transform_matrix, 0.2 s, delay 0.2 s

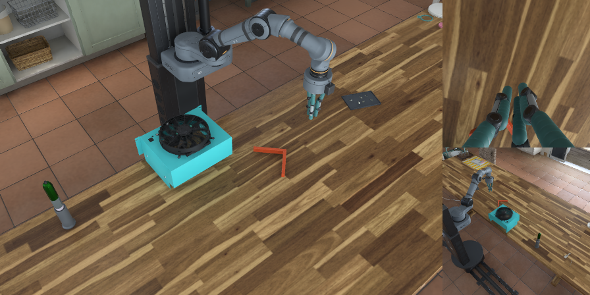R 662 170 124, 0 1 -100, 50 87 0, 15. Base. Camera 1434 -806 1205, -57 39 -72, 60 80 -4
matrix: -0.868 0.497 0.000 0.662 0.497 0.868 0.005 0.170 0.003 0.004 -1.000 0.124; gripper: 0.015
base: 0.000 0.000 0.000

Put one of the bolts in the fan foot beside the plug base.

matrix: -0.868 0.496 -0.001 0.662 0.496 0.868 0.001 0.172 0.001 0.001 -1.000 0.124
base: 0.000 0.080 0.000
